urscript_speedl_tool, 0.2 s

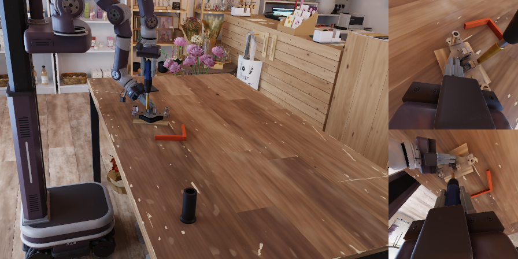R -171 438 1574, 0 100 0, 99 0 -16, 33. L -159 614 1630, 74 56 -38, -45 0 -89, 3. Base. Camera 1426, 3 40 91, 100 -7 0

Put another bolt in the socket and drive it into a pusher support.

speedl(in_tool([0.007, -0.002, 0.017, 0.00, 0.00, 0.00]), a=5) # right
rq_move(194) # right
speedl(in_tool([0.000, 0.000, 0.000, 0.00, 0.00, 0.00]), a=5) # left
rq_move(237) # left
set_base([0.000, 0.000, 0.00])
